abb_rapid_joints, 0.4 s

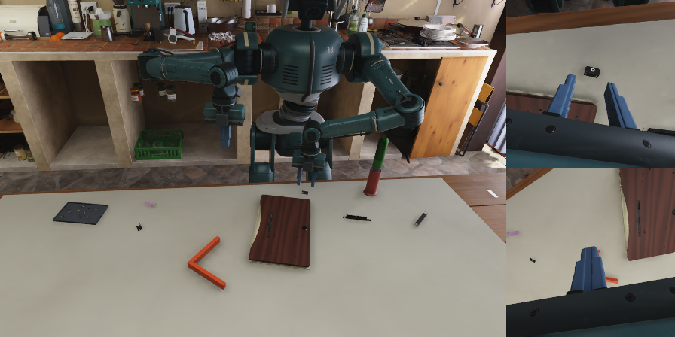R joints 95 72 -87 122 -84 96 -115, 369 -298 1036, 1 0 -100, 24 97 1, 0. L joints 77 11 -113 112 -113 72 -90, 279 -5 812, 0 0 -100, 31 95 0, 40. Torso joints 422. Base. Camera 1274 -316 1543, -83 10 -55, 10 99 2
T_ROB_R: MoveAbsJ [95.5,71.9,-86.6,122.4,-84.0,96.2,-115.3], vmax, fine, tool0;
T_ROB_R: g_MoveTo 0.0;
T_ROB_L: MoveAbsJ [76.7,10.8,-113.2,112.3,-112.8,72.4,-90.1], vmax, fine, tool0;
T_ROB_L: g_MoveTo 40.0;
Set_torso [422.1];
Set_base [0.0,0.0,0.0];

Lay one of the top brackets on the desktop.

T_ROB_R: MoveAbsJ [95.5,71.8,-86.6,122.2,-83.9,96.3,-115.3], vmax, fine, tool0;
T_ROB_R: g_MoveTo 0.3;
T_ROB_L: MoveAbsJ [75.2,10.4,-114.9,110.9,-114.8,70.9,-91.6], vmax, fine, tool0;
Set_base [0.2,0.0,0.0];
